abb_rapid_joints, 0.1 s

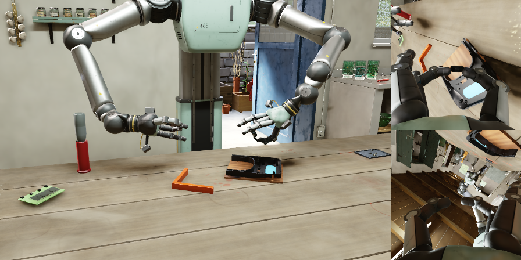R joints 40 67 -107 91 45 47 -57, 438 -227 938, 42 91 0, -79 36 -50, 18, tips 0 -19 129, 23 100 131, 0 17 130, -23 98 133. L joints 63 39 -94 90 -50 20 55, 436 46 869, -27 -65 -71, -24 76 -61, 20, tips 0 21 129, 23 -82 143, 0 -16 129, -23 -82 143. Torso joints 832. Base. Camera 1482 -482 1211, -93 27 -26, 28 96 0
T_ROB_R: MoveAbsJ [39.7,67.1,-107.0,90.6,44.7,46.6,-56.9], vmax, fine, tool0;
T_ROB_R: g_MoveTo 17.9;
T_ROB_R: Set_thumb [0.0,-18.8,129.3];
T_ROB_R: Set_index [23.0,100.2,131.4];
T_ROB_R: Set_middle [0.0,16.8,130.4];
T_ROB_R: Set_ring [-23.0,98.0,133.2];
T_ROB_L: MoveAbsJ [62.8,39.2,-93.6,89.8,-49.7,20.4,55.5], vmax, fine, tool0;
T_ROB_L: g_MoveTo 20.0;
T_ROB_L: Set_thumb [0.0,21.4,129.4];
T_ROB_L: Set_index [23.0,-82.0,142.7];
T_ROB_L: Set_middle [0.0,-16.3,129.5];
T_ROB_L: Set_ring [-23.0,-82.2,142.7];
Set_torso [831.9];
Set_base [0.0,0.0,0.0];

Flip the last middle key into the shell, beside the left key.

T_ROB_R: MoveAbsJ [39.7,67.0,-106.9,90.4,44.8,46.7,-56.9], vmax, fine, tool0;
T_ROB_R: g_MoveTo 17.5;
T_ROB_R: Set_thumb [0.0,-19.4,129.3];
T_ROB_R: Set_index [23.0,103.6,128.0];
T_ROB_R: Set_middle [0.0,16.6,130.3];
T_ROB_R: Set_ring [-23.0,102.2,129.2];
T_ROB_L: MoveAbsJ [63.7,37.4,-93.6,89.7,-51.8,15.3,63.2], vmax, fine, tool0;
T_ROB_L: g_MoveTo 5.4;
T_ROB_L: Set_thumb [0.0,17.4,127.4];
T_ROB_L: Set_index [23.0,-82.1,142.7];
T_ROB_L: Set_middle [0.0,-11.8,127.3];
T_ROB_L: Set_ring [-23.0,-82.3,142.7];
